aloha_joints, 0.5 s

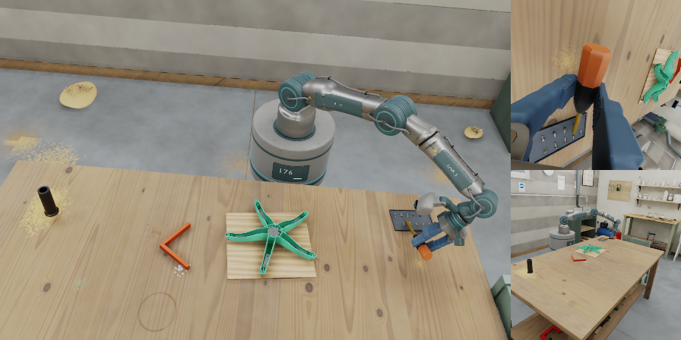R joints -48 67 47 -25 91 -121, 546 413 71, 5 -58 -81, -11 -81 57, 31. Torso joints 110. Base. Camera 1503 -129 1283, -71 -1 -70, -6 100 6
[-0.835, 1.172, 0.828, -0.432, 1.587, -2.115, 0.34, 0.110, 0.000, 0.000, 0.000]

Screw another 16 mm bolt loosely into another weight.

[-0.849, 1.115, 0.962, -0.426, 1.523, -2.072, 0.24, 0.110, 0.000, 0.000, 0.000]
